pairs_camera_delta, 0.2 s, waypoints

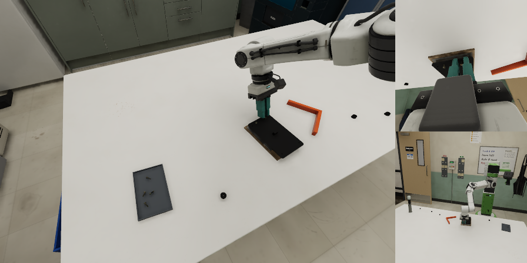R 252 -70 668, 22 84 50, 85 -42 32, 13. Base. Head -25 52. Camera 523, 0 -62 -79

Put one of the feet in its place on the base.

position x=-1 y=-15 z=-19 rotation rx=+0.1 ry=+0.0 rz=+0.0 | base forward=+0 left=+0 turn_left=+0.0 | head pan=+0.1 tilt=+0.0
